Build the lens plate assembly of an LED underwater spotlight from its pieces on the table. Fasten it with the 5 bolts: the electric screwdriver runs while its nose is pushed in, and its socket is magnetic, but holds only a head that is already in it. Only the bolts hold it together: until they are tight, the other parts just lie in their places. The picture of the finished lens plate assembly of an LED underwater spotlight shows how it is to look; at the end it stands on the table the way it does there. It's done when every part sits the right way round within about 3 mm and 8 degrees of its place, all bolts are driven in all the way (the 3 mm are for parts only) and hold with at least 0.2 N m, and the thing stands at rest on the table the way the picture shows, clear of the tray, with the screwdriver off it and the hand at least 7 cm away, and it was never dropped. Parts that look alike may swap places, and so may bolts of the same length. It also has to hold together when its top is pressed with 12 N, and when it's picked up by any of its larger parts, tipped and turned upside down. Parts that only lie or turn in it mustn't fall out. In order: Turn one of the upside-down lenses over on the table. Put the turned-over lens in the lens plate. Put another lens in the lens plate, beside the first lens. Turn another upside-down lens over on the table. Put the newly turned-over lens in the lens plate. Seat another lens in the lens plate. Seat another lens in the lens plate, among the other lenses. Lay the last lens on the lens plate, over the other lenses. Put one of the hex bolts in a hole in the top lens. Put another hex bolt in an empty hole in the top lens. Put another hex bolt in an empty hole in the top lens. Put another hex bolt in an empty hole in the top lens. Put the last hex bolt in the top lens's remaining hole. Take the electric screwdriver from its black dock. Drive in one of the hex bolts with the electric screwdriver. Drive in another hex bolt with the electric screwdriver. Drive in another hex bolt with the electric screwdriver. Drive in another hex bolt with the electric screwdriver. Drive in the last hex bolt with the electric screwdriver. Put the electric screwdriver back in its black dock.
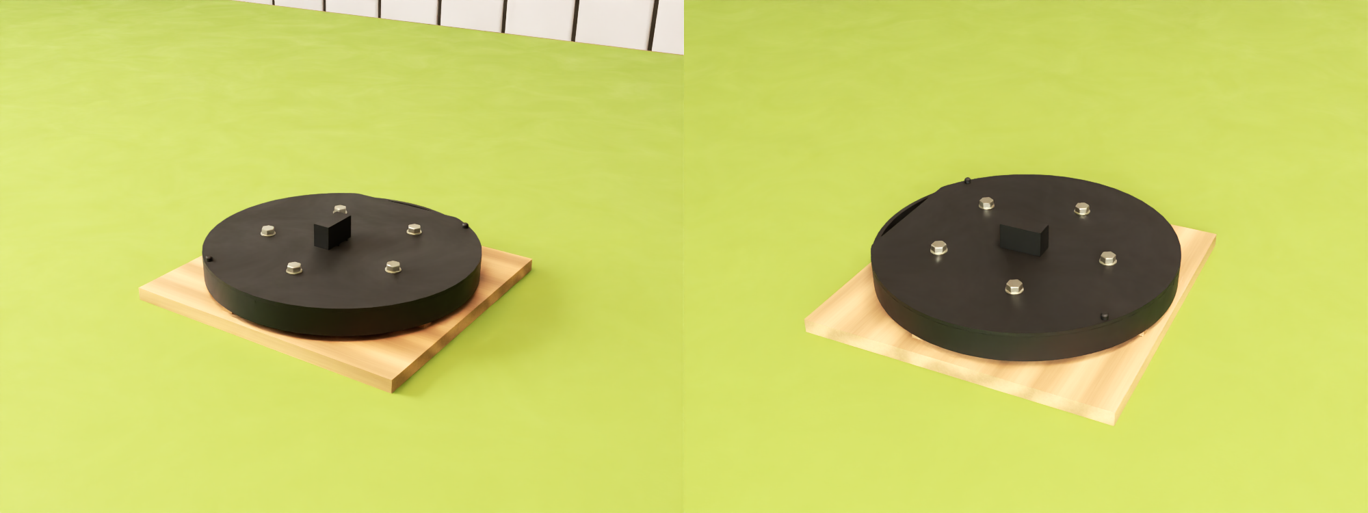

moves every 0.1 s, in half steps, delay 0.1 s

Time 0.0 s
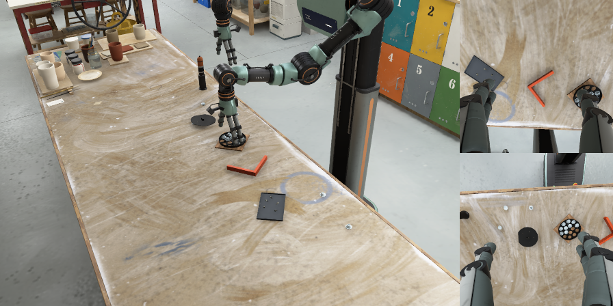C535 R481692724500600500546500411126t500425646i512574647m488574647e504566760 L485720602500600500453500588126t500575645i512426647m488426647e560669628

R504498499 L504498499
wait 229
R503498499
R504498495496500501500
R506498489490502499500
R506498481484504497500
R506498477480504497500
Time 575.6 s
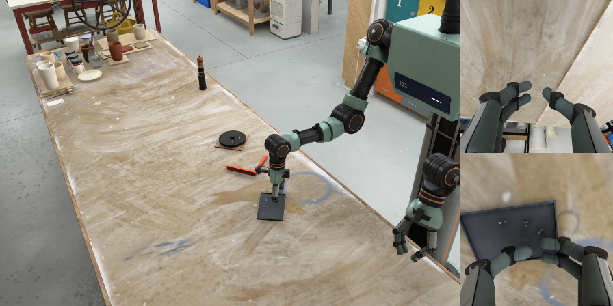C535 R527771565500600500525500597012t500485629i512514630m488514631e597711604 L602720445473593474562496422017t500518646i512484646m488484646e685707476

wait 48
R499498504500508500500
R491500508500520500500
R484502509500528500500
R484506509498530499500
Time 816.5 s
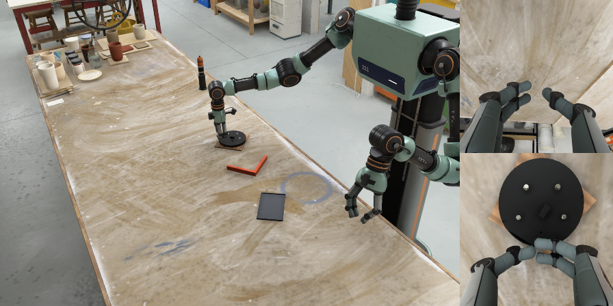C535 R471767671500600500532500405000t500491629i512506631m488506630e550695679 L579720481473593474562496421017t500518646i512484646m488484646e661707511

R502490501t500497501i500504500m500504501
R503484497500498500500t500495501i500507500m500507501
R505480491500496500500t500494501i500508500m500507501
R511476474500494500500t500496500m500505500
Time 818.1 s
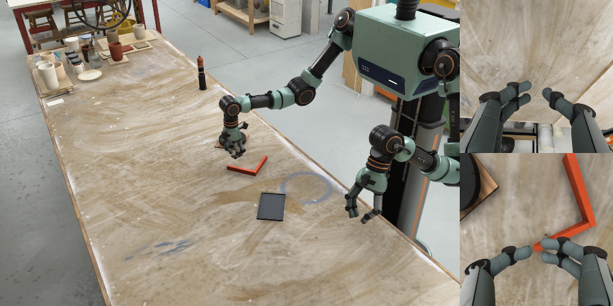C535 R487761622500600500564501423012t500485629i512514631m488514631e560706655 L579720481473593474562496421017t500518646i512484646m488484646e661707511

R506506481
R502504494500498500500
hold
hold
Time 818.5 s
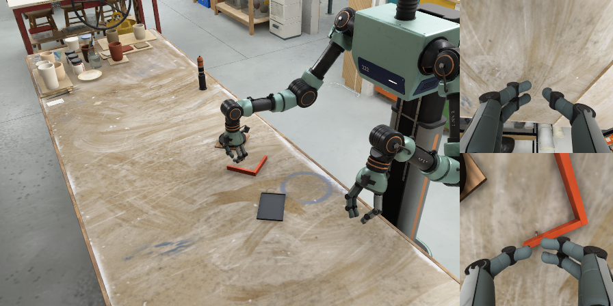C535 R488762618500600501567501425012t500485629i512514631m488514631e561706650 L579720481473593474562496421017t500518646i512484646m488484646e661707511

R501498503
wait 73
R501500503500494500500
R500502506499484496500
R501506511501468492500
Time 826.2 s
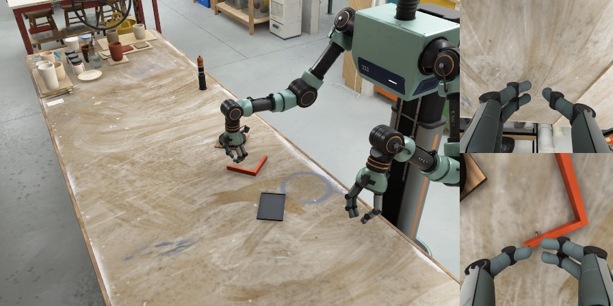C535 R488763619500600501568501426012t500485629i512514631m488514631e561706651 L579720481473593474562496421017t500518646i512484646m488484646e661707511

R499510515504452489500
R499514516506442487500
R497514516506440487500
R498514514506446489500
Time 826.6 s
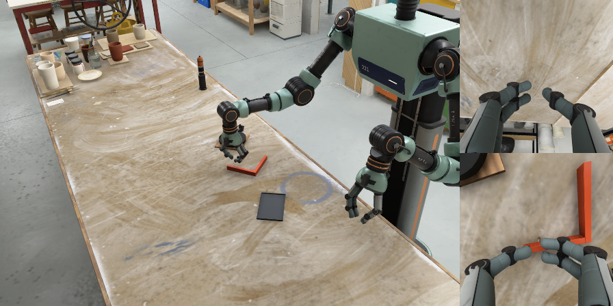C535 R487765621507600504587496451012t500485629i512514631m488514631e557702649 L579720481473593474562496421017t500518646i512484646m488484646e661707511

R501516511505458491500
R502516507504474495500
R501514503
R502512501
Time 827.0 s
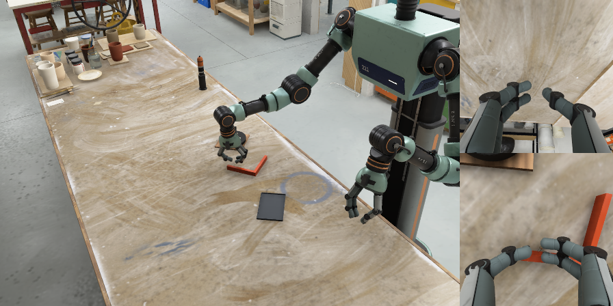C535 R487769623511599510597491479012t500485629i512514631m488514631e554699647 L579720481473593474562496421017t500518646i512484646m488484646e661707511

R502508501
R502504501
hold
hold
